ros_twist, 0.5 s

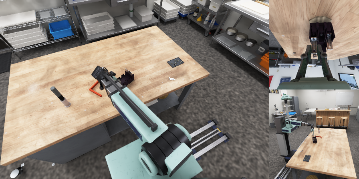R 635 -19 132, 19 -52 -83, 94 35 -1, 17. Base. Camera 20 138 899, 52 -25 -82, -44 -90 0

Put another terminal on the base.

twist: {linear: {x: 0.000, y: -0.003, z: -0.008}, angular: {x: 0.00, y: 0.00, z: 0.00}}
gripper: {position: 0.000}
cmd_vel: {linear: {x: 0.000, y: 0.000}, angular: {z: 0.000}}
